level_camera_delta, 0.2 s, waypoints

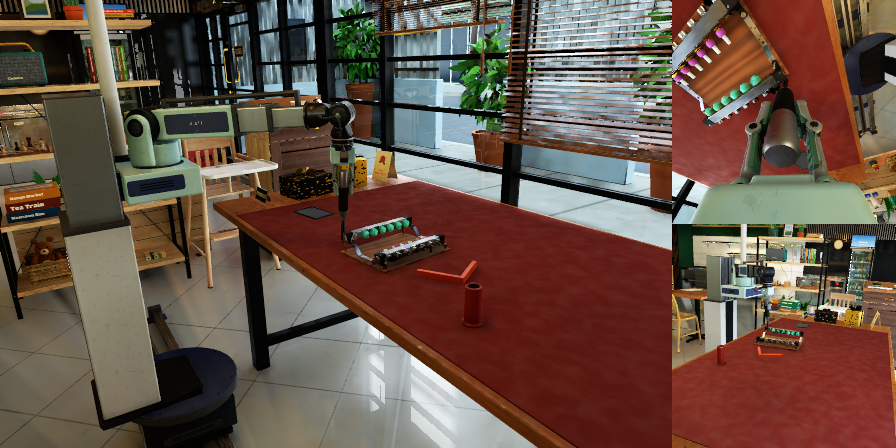R 7 383 1507, -2 100 2, -100 -1 -8, 29. Base. Camera 593, -1 31 95, 100 4 0

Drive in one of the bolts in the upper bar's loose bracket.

R502502497497500497471
